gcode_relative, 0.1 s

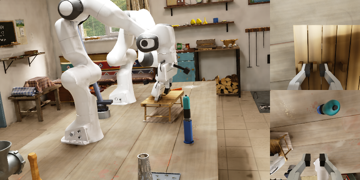R 495 -350 270, 0 0 -100, -15 -99 0, 19. L 381 -75 135, -35 4 -94, 15 99 -1, 19. Camera 720 -1784 579, -26 94 -22, 97 24 -9

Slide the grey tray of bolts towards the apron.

T1 G91 G1 X-0.9 Y0.0 Z0.0 A0.2 B0.2 C0.0 S11.8
